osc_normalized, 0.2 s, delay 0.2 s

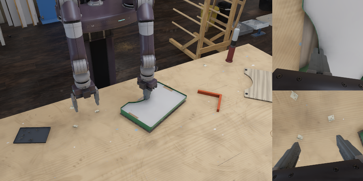R 463 -267 103, 0 0 -100, 0 100 0, 94. L 484 52 47, 0 0 -100, 93 37 0, 1. Base. Camera 1370 -464 899, -70 36 -62, 46 89 -1

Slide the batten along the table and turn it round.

[0.000, 0.000, 0.000, 0.000, 0.000, 0.000, -1.00, 0.006, -0.049, -0.002, -0.001, -0.002, 0.218, 1.00, 0.000, 0.000, 0.000]
